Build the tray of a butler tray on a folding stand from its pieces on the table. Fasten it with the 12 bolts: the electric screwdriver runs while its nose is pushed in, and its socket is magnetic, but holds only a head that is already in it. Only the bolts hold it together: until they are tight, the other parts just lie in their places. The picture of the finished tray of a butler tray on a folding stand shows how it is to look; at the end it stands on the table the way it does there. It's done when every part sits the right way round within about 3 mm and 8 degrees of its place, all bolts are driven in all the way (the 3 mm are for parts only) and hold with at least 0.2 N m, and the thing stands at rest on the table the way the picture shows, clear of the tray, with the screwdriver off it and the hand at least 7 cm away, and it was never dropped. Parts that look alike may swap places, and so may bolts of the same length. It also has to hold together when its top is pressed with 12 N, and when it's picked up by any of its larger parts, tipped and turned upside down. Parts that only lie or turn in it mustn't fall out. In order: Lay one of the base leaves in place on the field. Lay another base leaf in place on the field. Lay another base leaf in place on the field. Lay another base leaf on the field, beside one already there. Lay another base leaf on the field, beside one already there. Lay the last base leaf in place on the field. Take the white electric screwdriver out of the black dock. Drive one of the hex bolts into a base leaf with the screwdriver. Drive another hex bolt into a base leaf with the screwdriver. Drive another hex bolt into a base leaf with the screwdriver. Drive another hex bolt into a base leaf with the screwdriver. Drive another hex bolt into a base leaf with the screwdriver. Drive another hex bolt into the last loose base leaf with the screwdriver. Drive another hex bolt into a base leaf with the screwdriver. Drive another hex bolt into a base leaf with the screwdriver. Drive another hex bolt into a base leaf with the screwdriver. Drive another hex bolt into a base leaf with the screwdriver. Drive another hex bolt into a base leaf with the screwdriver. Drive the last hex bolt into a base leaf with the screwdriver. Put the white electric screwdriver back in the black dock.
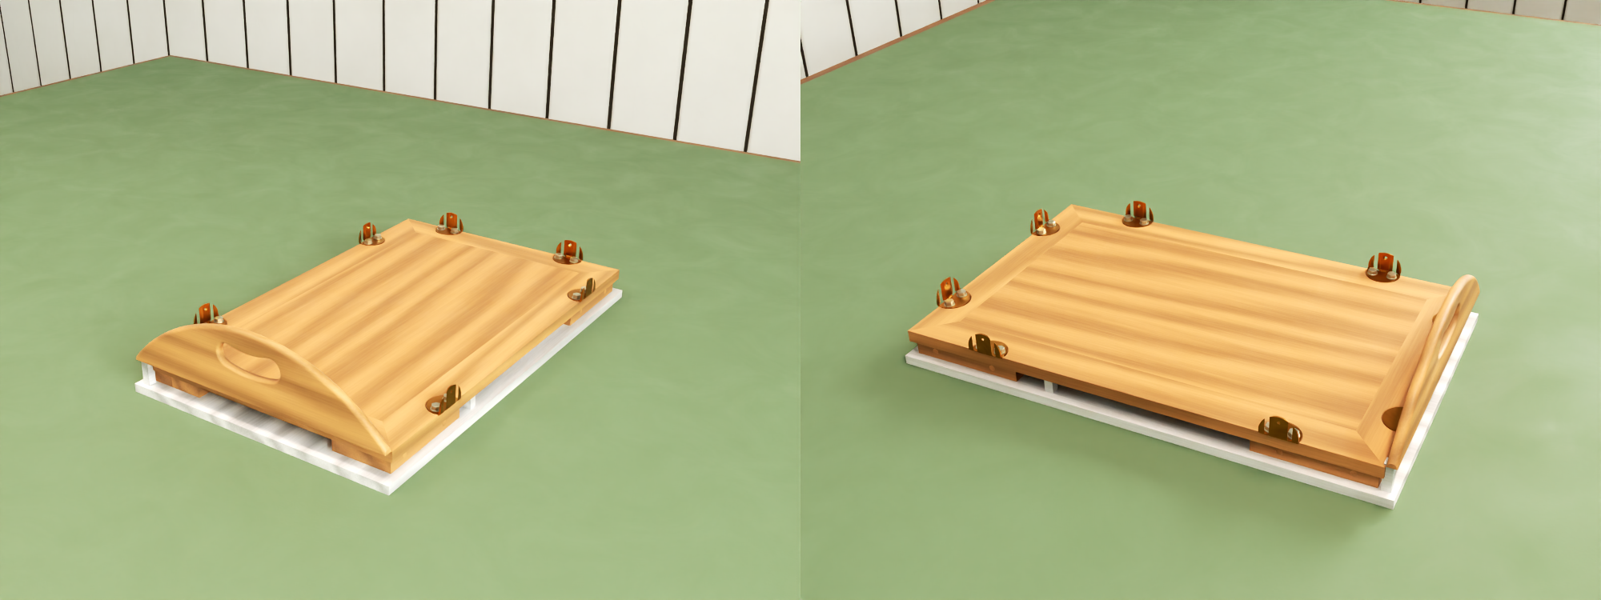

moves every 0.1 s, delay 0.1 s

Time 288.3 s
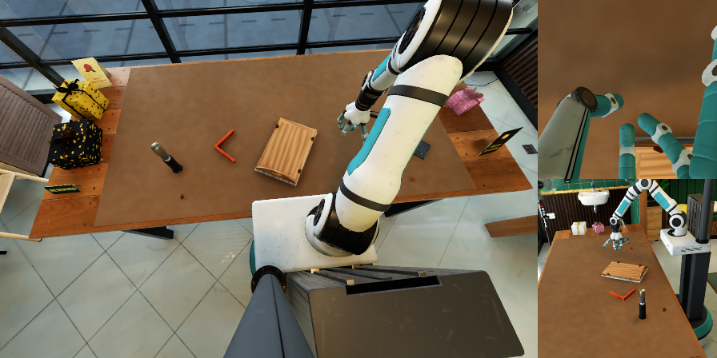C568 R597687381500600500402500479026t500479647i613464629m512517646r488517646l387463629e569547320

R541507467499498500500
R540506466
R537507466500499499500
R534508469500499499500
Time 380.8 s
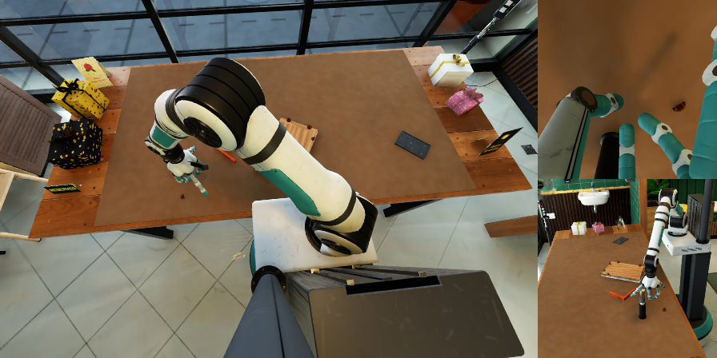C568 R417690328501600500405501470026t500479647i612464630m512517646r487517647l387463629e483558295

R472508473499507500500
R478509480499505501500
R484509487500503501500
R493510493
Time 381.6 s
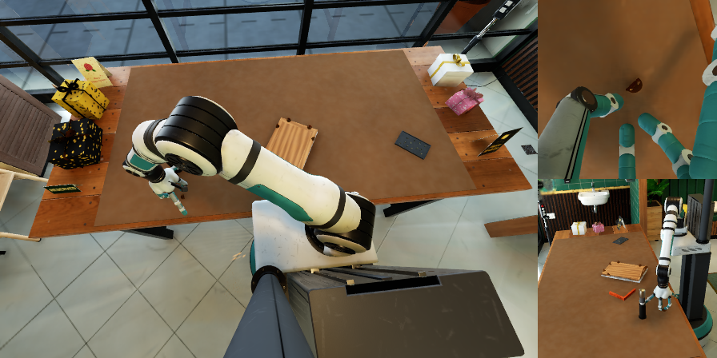C568 R404698317500600500402500479026t500479647i612464630m512517646r487517647l387463629e475566291

R501499500500501500500
hold
hold
hold
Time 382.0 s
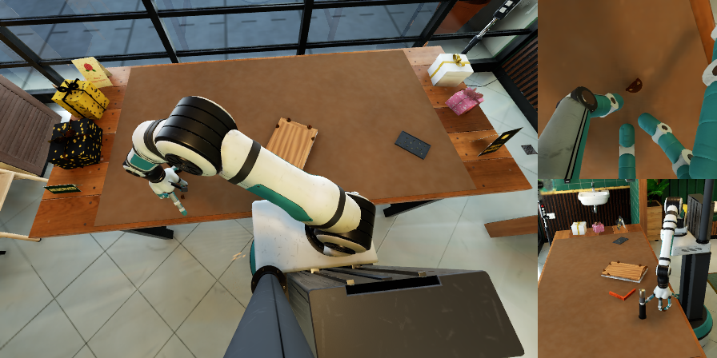C568 R404698317501600500402500480026t500479647i612464630m512517646r487517647l387463629e475566292

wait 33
R502499499500499500500
R505501496500496500500
R508504493500493500500
R510507492500491500500
R510508492500490500500
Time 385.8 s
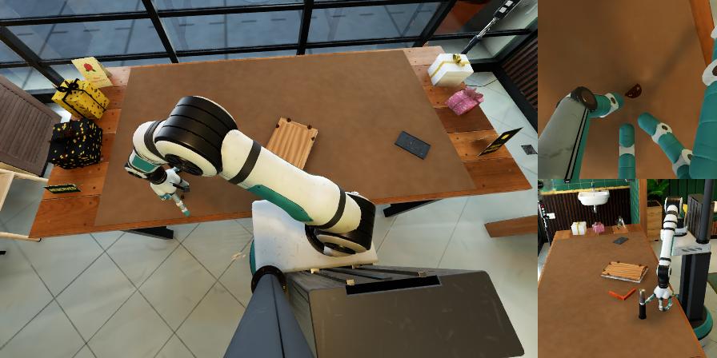C568 R406699315501600500404501473026t500479647i612464630m512517646r487517647l387463629e475565291

R507508494500492501500
R505508497500496501500
R503507499500498500500
R502505499
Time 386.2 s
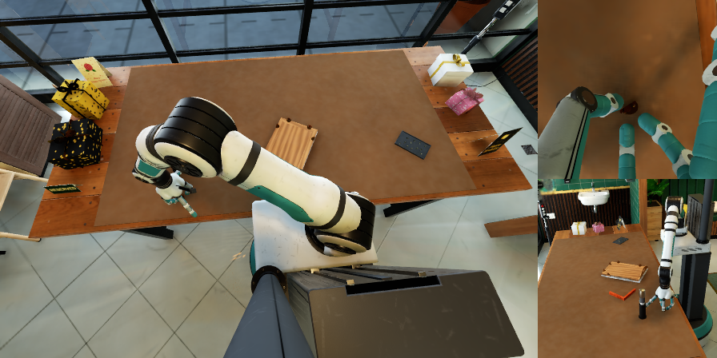C568 R408703313500600500407500464026t500479647i612464630m512517646r487517647l387463629e474566291

R501503499
R500502500
hold
hold
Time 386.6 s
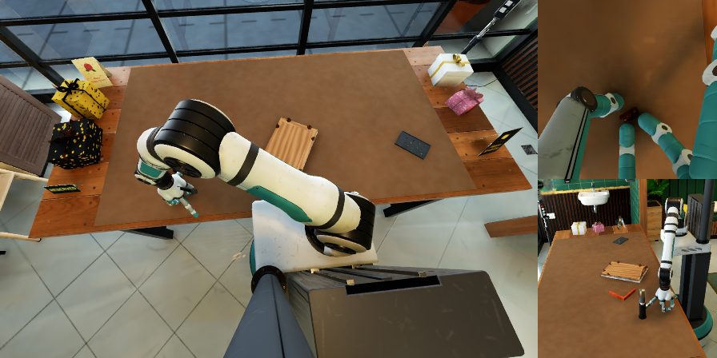C568 R408705313500600500407500463026t500479647i612464630m512517646r487517647l387463629e474567291

Rt500502500m499499500r501499500
Rt500505500m497496500r503496500
Rt500505500
Rt500505500m497496500r503496500
Rt500501500m500499500r501499500
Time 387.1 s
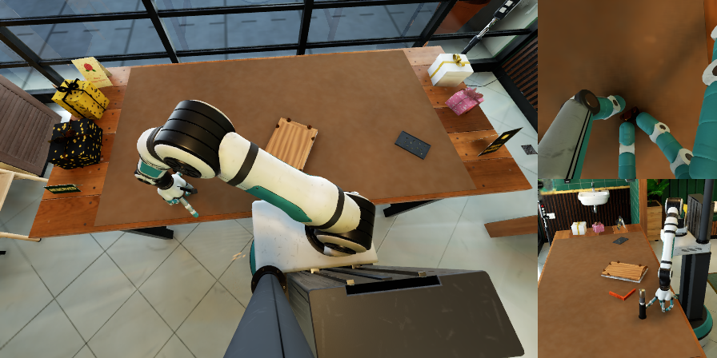C568 R408705313500600500407500463018t500484647i612464630m510514647r490514647l387463629e474567291

Rt500504498i499500501m498497498r503497498l501500501
Rt500507496i495501504m496494497r504495497l504501503
Rt500509495i494502505m495493496r505494496l507502506
Rt500506497i494502505m496495497
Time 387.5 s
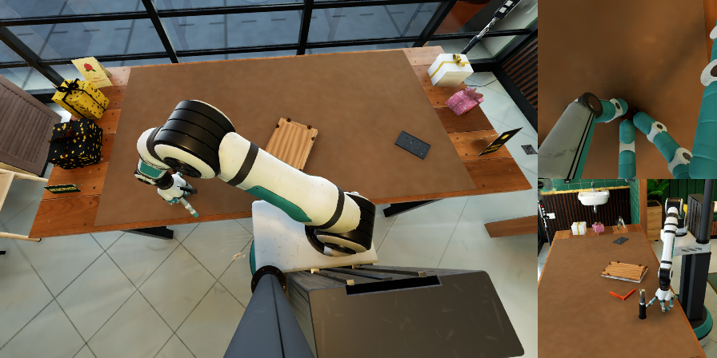C568 R408705313500600500407500463008t500490644i610464632m507510645r493510645l390464632e474567291

Ri494502505l506502505
Ri494502505l506502505
Ri494502504l506502505
Ri494502504l506502504
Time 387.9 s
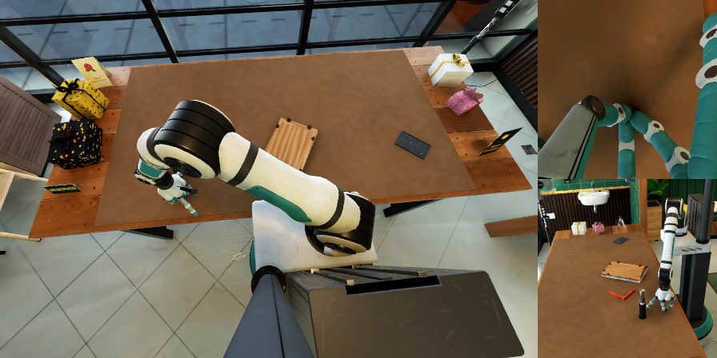C568 R408705313500600500407500463002t500493642i603467638m507507644r493508644l397466637e474567291

Ri494502504l503501502
Ri494502504
Rl503501501
hold
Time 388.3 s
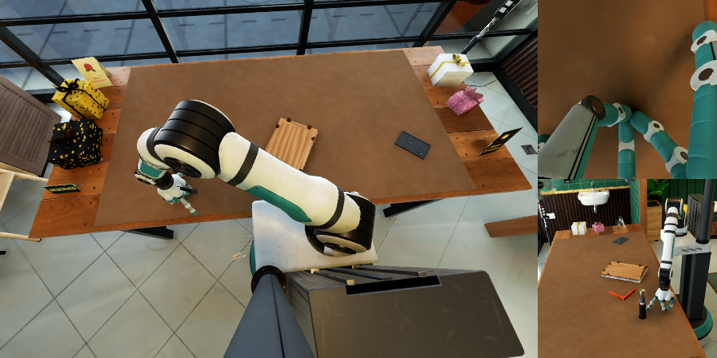C568 R408705313500600500407500463002t500493642i596469642m507507644r493508644l401468640e474567291

Rl503501502
Rl505502503
R501497500l505502503
R501493500l503501501
R501488499l502500501
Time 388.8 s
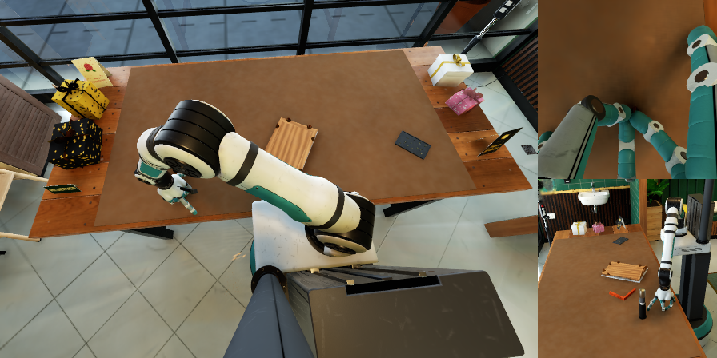C568 R408704313500600500407500463002t500493642i594470643m507507644r493508644l408470644e474566291

R502484499l502500500
R502488499l503501501
hold
hold
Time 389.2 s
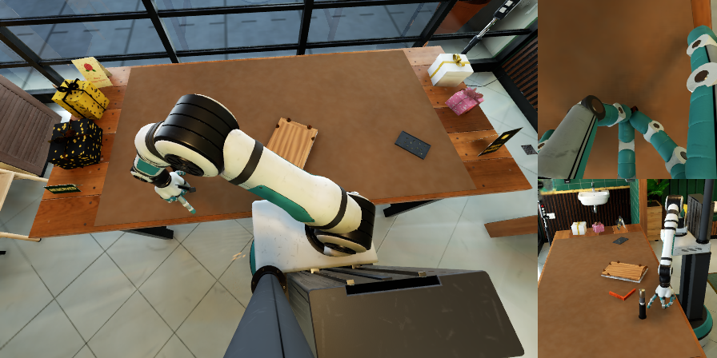C568 R409700313500600500407500463002t500493642i594470643m507507644r493508644l411471645e476564290

hold
hold
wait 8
R501494500
R501484500
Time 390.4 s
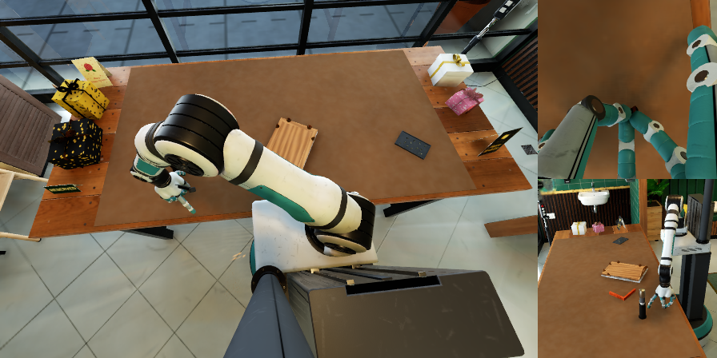C568 R409699313500600500407500463002t500493642i594470643m507507644r493508644l411471645e476563290

R507478504500507500500
R516479511500518500500
R522483516500526500500
R526488518500531500500
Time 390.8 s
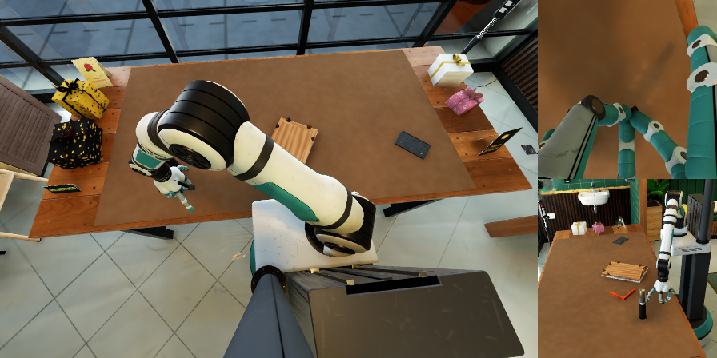C568 R415690318500600500400500492002t500493642i594470643m507507644r493508644l411471645e482556291

R529492517500532500500
R530494516500533500500
R530495515500533500500
R530497515500532499500
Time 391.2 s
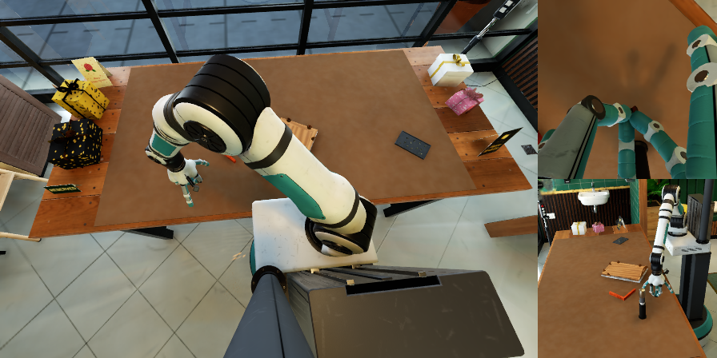C568 R427688324500600500407500536002t500493642i594470643m507507644r493508644l411471645e489551294

R530497515500532499500
R530497515500533500500
R530498514500533500500
R530498513501533499500
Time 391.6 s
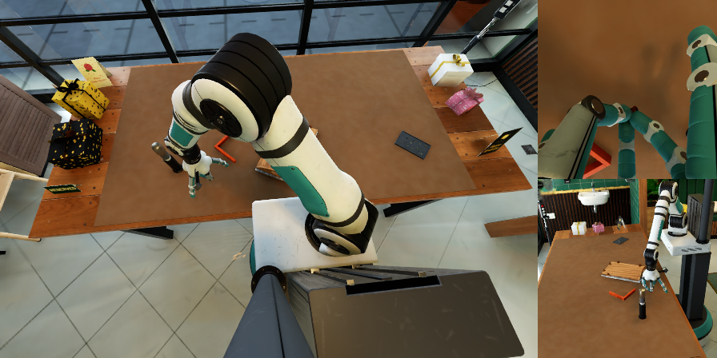C568 R439688331500600499435500576002t500493642i594470643m507507644r493508644l411471645e496547297

R530499511501532499500
R530499509500532500500
R530500509500533500500
R530499509500533500500
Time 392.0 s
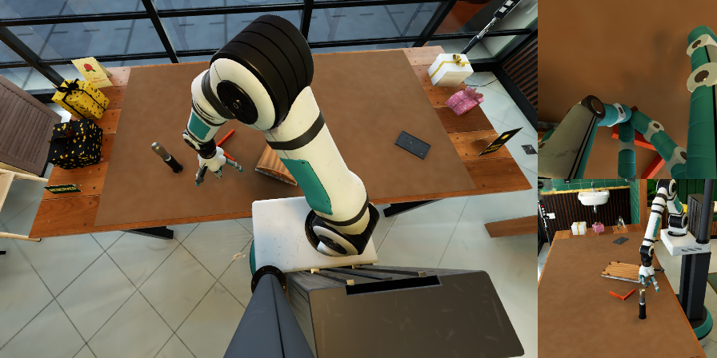C568 R452688336500600500480500598002t500493642i594470643m507507644r493508644l411471645e502544299

R529499508500532500500
R529499508501532500500
R528499507501533499500
R527498507500533499500
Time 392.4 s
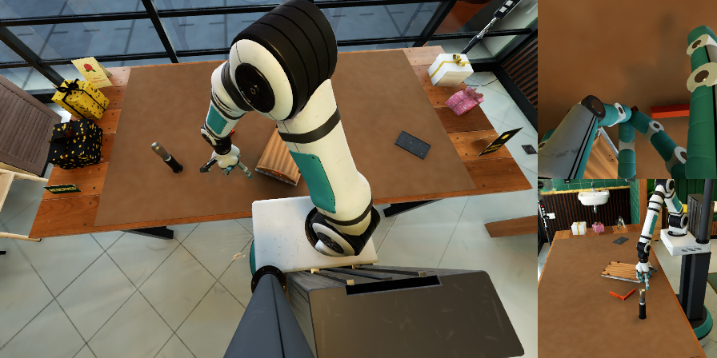C568 R466688340501600500535500594002t500493642i594470643m507507644r493508644l411471645e507541301

R525497507500533500500
R524497507500533500500
R523498508500532500500
R521499509501532500500
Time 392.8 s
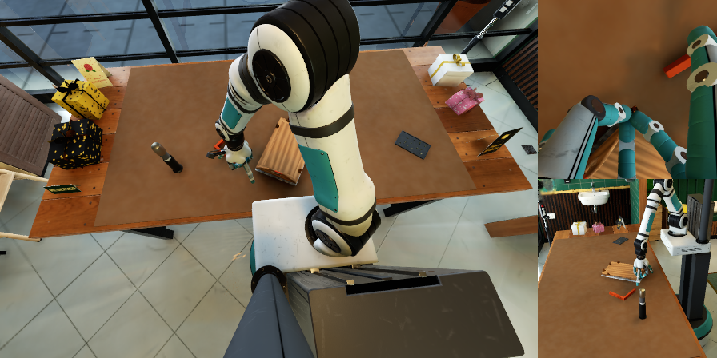C568 R476687343500600499576500565002t500493642i594470643m507507644r493508644l411471645e513539302

R521499509501533500500
R521499508500533500500
R520500508500533500500
R519501508500532499500
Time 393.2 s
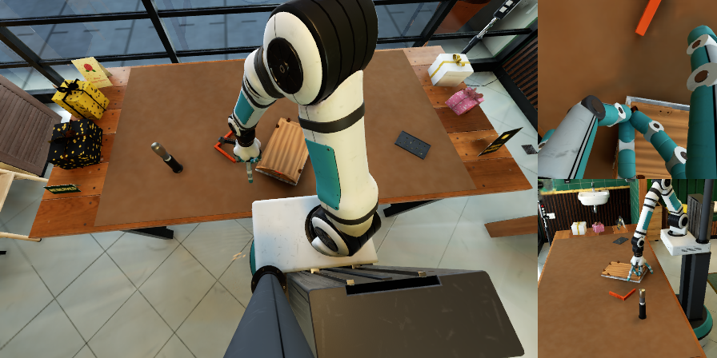C568 R484687347500600500598500520002t500493642i594470643m507507644r493508644l411471645e517538304

R519501509500532499500
R518501510500533500500
R517502510501531500500
R515504509501528500500
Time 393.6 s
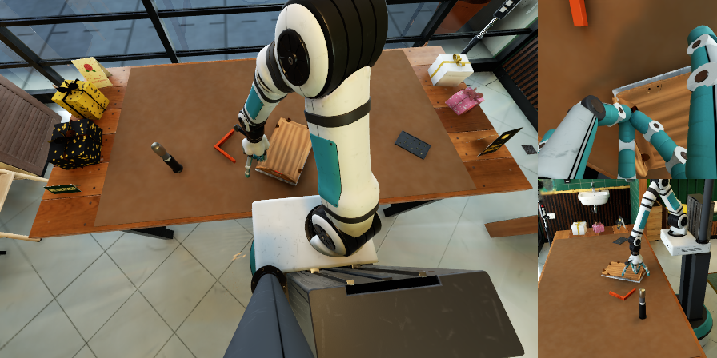C568 R491688351500600500598500478002t500493642i594470643m507507644r493508644l411471645e520539306

R511506507500520500500
R507509503500509500500
R505508501
hold
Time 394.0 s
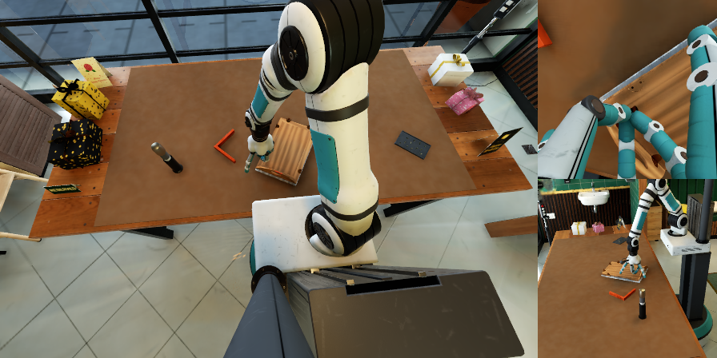C568 R494692353500600499592500460002t500493642i594470643m507507644r493508644l411471645e520541310

hold
hold
hold
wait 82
R500500501500501501500
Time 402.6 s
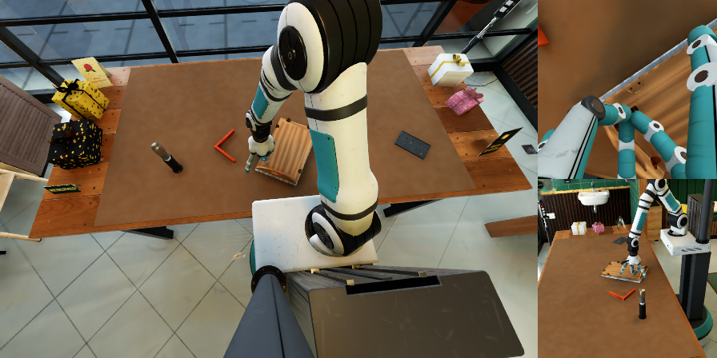C568 R494692354500600500592500461002t500493642i594470643m507507644r493508644l411471645e520541310

R500504505501502503500
R499507509501502504500
R499509511501503505500
R499509511502503505500
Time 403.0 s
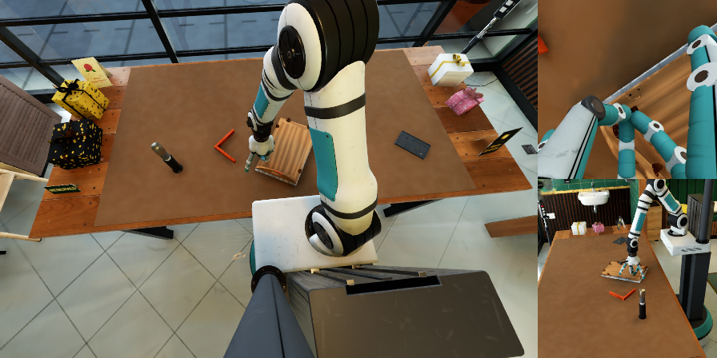C568 R493694357496600500591504458002t500493642i594470643m507507644r493508644l411471645e520543314

R500508508501502504500
R500507504501501503500
R501505501
R501503499
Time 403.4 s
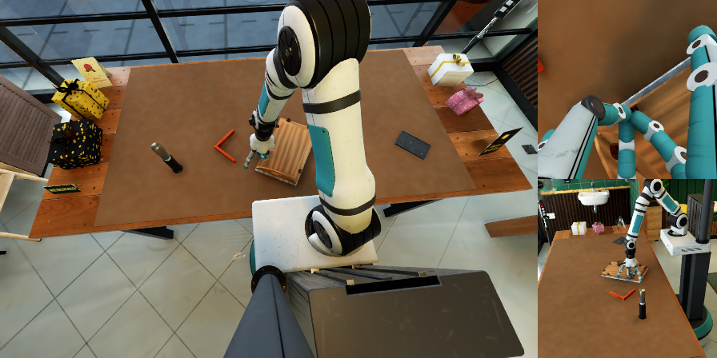C568 R493698360491600502589509456002t500493642i594470643m507507644r493508644l411471645e520545317

R501502499
R501501499
R502500499
R502499498
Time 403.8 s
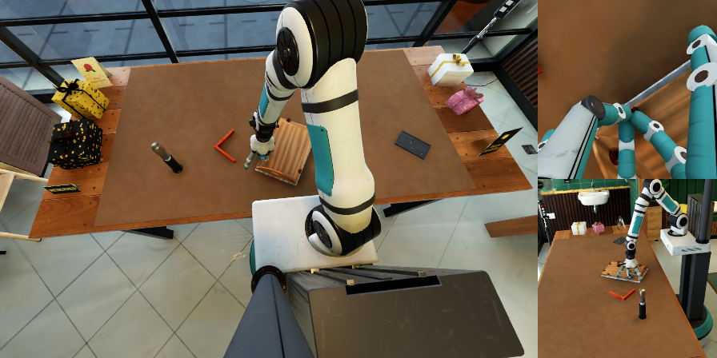C568 R493699360491600502589509456002t500493642i594470643m507507644r493508644l411471645e519546317

R502499498499500498500
R501499498498500496500
R499500499497500494500
R499501500497500494500m499499500r501499500
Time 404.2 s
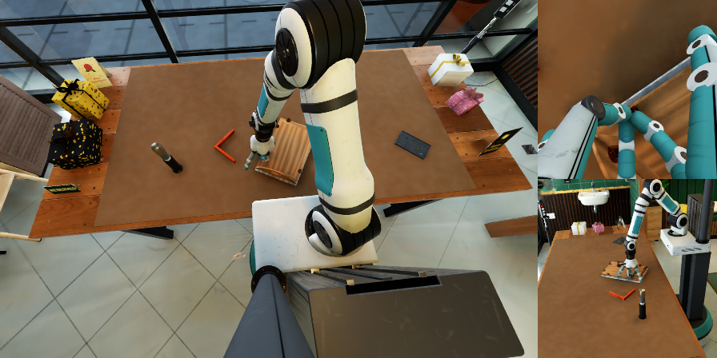C568 R493699359496600500590503456002t500493642i594470643m507507644r493508644l411471645e518546318

R500500500499500496500m499500500r501500500
Rt500499500m500501500r500501500
Rm500501500r500501500
Rt500498500m501501500r499501500
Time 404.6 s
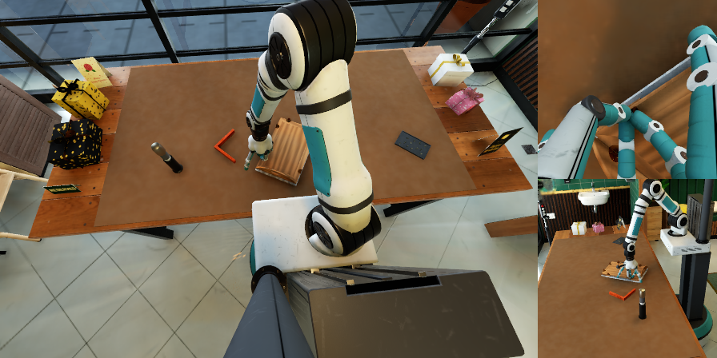C568 R493700359500600499590500456004t500492643i594470643m507508644r493508644l411471645e517547318

Rt500498500m501502500r499502500
Rt500497500r499502500
Rt500494502i508497495m502504501r498503501l490497495
Rt500493503i513496491m502505502r498504502l487496492
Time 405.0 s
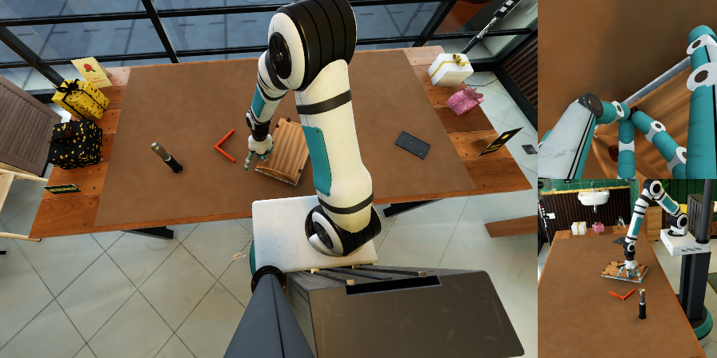C568 R493700359500600499590500456008t500490643i594469643m508509644r492510644l411471645e517547318

Rt500494503i513496490m502505502r498504502l487496492
Rt500496502i510497492r498504501l487496491
Rt500497501i508497493m501502501r499503501
Rt500498501l492497494
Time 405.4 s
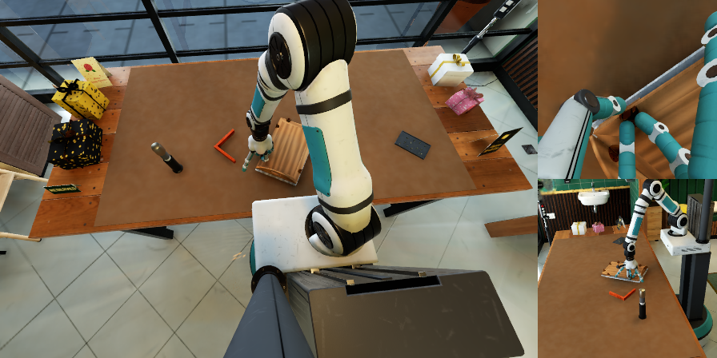C568 R493700359500600499590500456019t500483646i609465633m510514646r489514646l395466635e517547318

Rl494498495
Rm501501500
Ri501500499
Rt500499500m501502500r499501500
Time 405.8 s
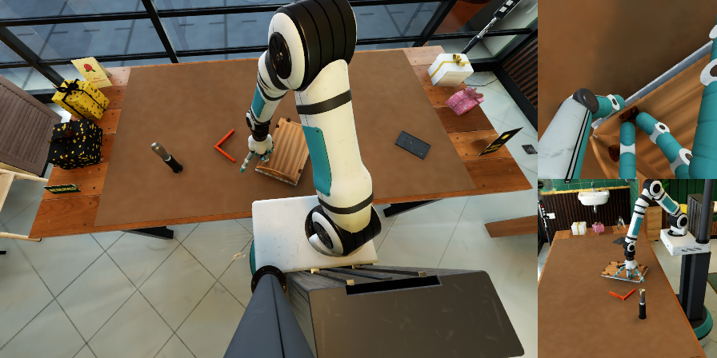C568 R493700359500600499590500456022t500481647i612463630m511515646r489515646l388464630e517547318

R501493500t500498500m501502500r498502500
R501486499
R501485494r499501500
R502488488
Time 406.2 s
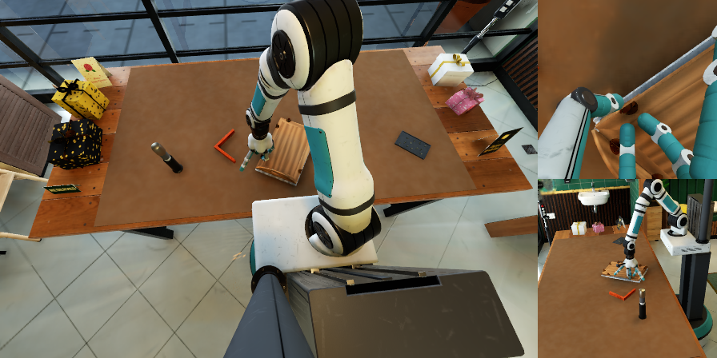C568 R493696358500600499590500456026t500479647i613463629m512517646r488517646l388464629e518544315

R502490487
R503492488
R502494493
hold
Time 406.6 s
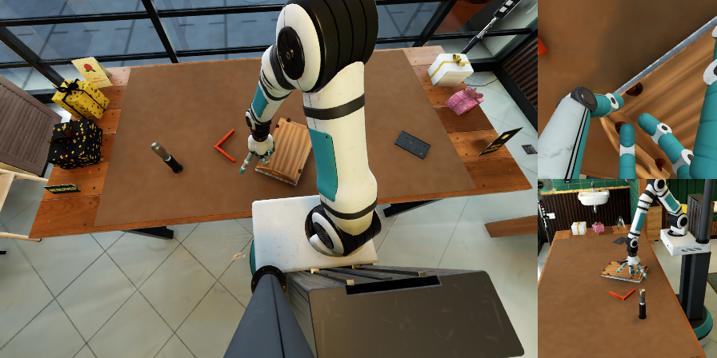C568 R494692354500600499590500456026t500479647i613463629m512517646r488517646l388464629e519541311

R501499499
hold
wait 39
R501491500
R501481500
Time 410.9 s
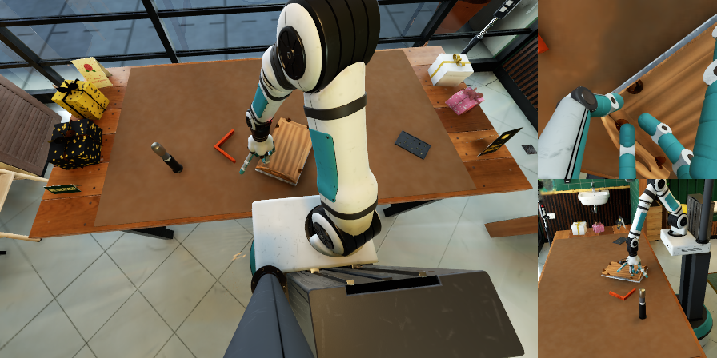C568 R494692354500600498590499456026t500479647i613463629m512517646r488517646l388464629e520540310

R501476500
R500477500
R500485500
R500494499
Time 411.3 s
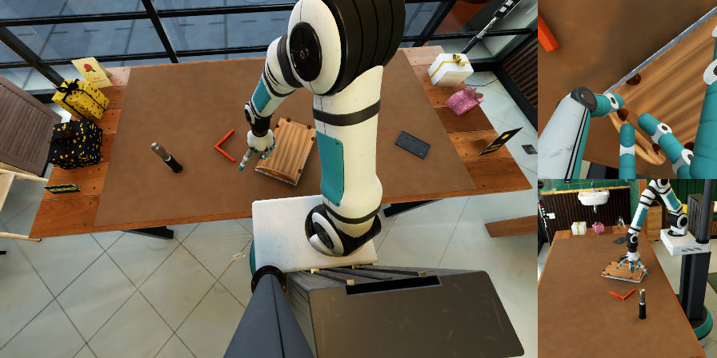C568 R494683354500600499590500456026t500479647i613463629m512517646r488517646l388464629e523536304

hold
hold
hold
Rt500499501m501501501r499501501
Rt500488504i496501504m507509504r493510504l504501504
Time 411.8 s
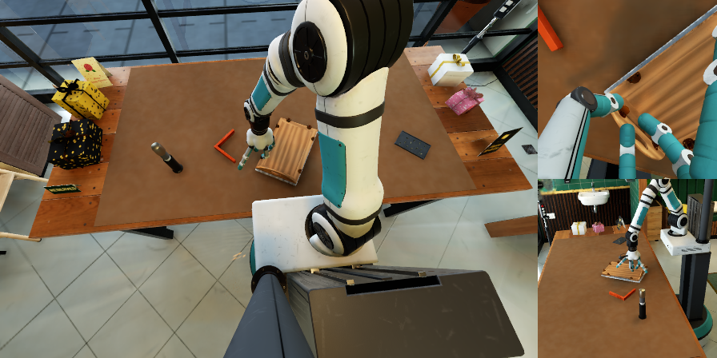C568 R493682354500600499590500456026t500479647i613463629m512517646r488517647l388464629e523536304

Rt500465507i487504510m521528507r480528507l513504510
Rt500447503i478507515m533545503r467545503l522507515
Rt500450497i477508513m534546496r467546496l523507513
Rt500463493i484505508m523532493r477532493l516505508
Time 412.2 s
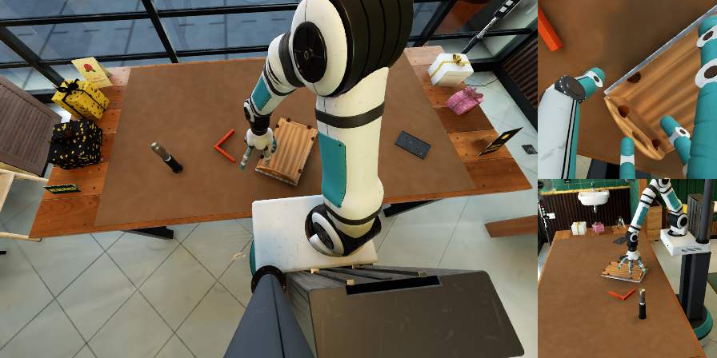C568 R493682354500600499590499456125t500429652i594470643m541557652r459557653l406470643e523536304

hold
Rt500491497
hold
hold
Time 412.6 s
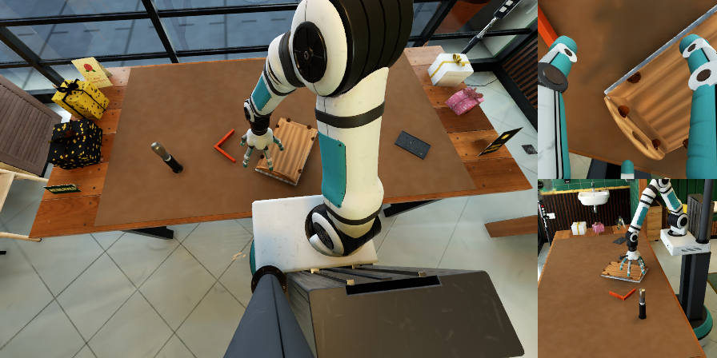C568 R493682354500600499590499456158t500410647i586472646m552572647r448572647l414472646e523536304

hold
R501494499t500505501i496501501m498498500r501498500l504501501
R501484499t500508501i493503501m496495500r504495500l507503501
R501472499t500511500i490503500m495492500r505492500l510503500
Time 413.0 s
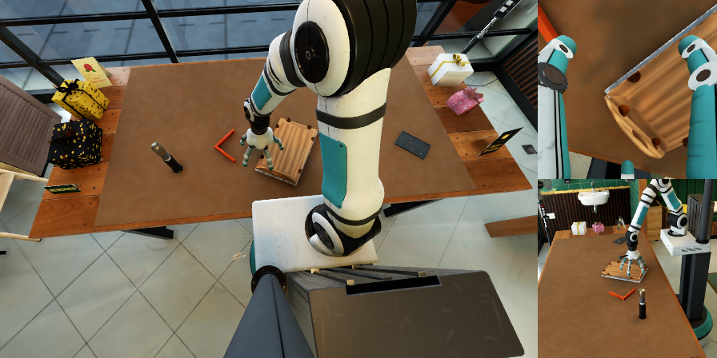C568 R494679354500600499590499456157t500414647i582473647m550570647r449570647l418473647e525535302

R501459499t500510500i489504500m494492500r506492500l510504500
R497451498500498500500t500508499i490503499m494491499r506492499l510503499
R491449498500494500500t500506500i490503500m494491500r506492500l509503500
R481452499499491500500t500505500i490503500m494491500r506492500l510503500
